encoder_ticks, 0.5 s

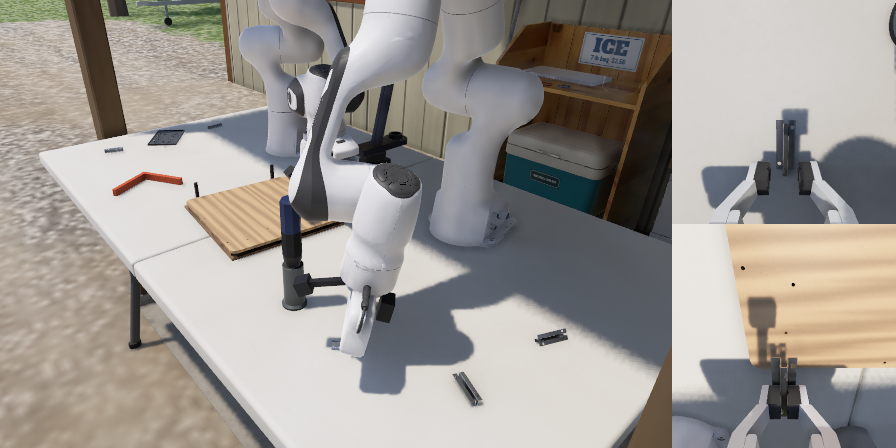R joints 50 22 15 133 -12 27 81, 269 117 83, -1 0 -100, -11 -99 0, 5. L joints -6 24 -7 139 49 17 -106, 521 495 40, 14 -15 -98, -73 -68 0, 22. Camera 945 966 587, -56 -67 -48, -77 64 0
2615,2299,2221,3556,1916,2352,2964,5,1976,2322,1969,3625,2606,2247,840,22

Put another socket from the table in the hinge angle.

2639,2375,2185,3526,1909,2308,2952,0,1949,2370,2003,3602,2647,2222,793,0
